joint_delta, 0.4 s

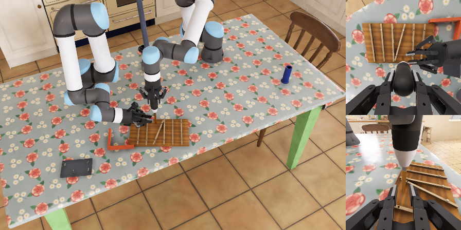R joints -20 14 147 139 26 66, 449 -191 827, 16 90 -41, 99 -17 1, 26. L joints 44 28 78 108 91 20, 458 -152 952, 4 -2 -100, -42 -91 0, 35. Camera 1603 -565 2151, -62 28 -73, 42 91 -1

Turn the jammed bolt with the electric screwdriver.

R500500500501500501500 L498497509509497430490
